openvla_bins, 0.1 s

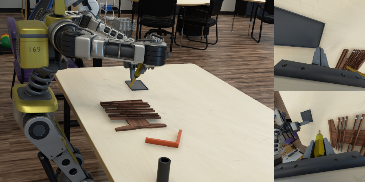R 20 -107 1816, -28 50 82, 23 86 -45, 31. L -20 -52 2091, 6 100 4, 32 2 -95, 2. Base. Camera 1481, 7 -94 -34

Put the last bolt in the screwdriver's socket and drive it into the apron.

128 128 128 128 128 128 48 126 130 120 124 160 125 0 128 128 128
